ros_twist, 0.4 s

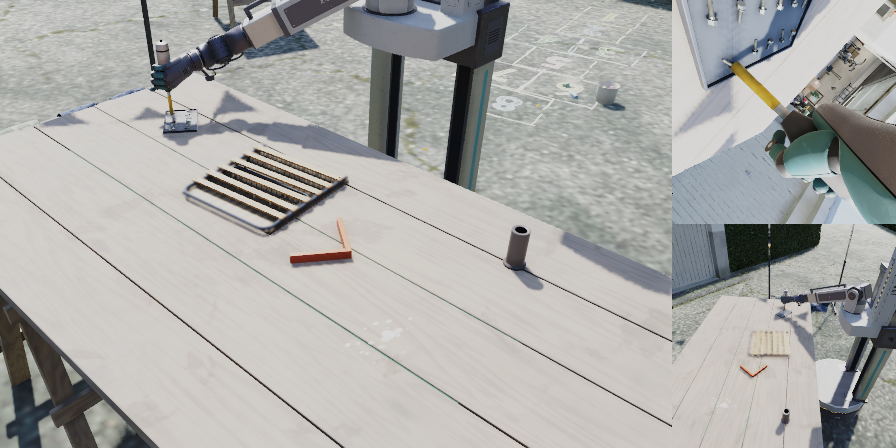R 609 -446 114, 57 -81 -12, 77 58 -25, 0, tips 36 65 101, 19 31 74, 6 29 74, -8 25 71, -21 27 72. Base. Camera 1573 1208 853, -61 -56 -56, -68 73 1

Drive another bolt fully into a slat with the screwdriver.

twist: {linear: {x: 0.008, y: 0.004, z: -0.002}, angular: {x: -0.01, y: -0.02, z: 0.15}}
gripper: {position: 0.000}
thumb: {thumb_x: 0.000, thumb_y: 0.000, thumb_z: 0.000}
index: {index_x: 0.000, index_y: 0.000, index_z: 0.000}
middle: {middle_x: -0.003, middle_y: 0.000, middle_z: 0.000}
ring: {ring_x: 0.000, ring_y: 0.000, ring_z: 0.000}
little: {little_x: 0.000, little_y: 0.000, little_z: 0.000}
cmd_vel: {linear: {x: 0.000, y: 0.000}, angular: {z: 0.000}}
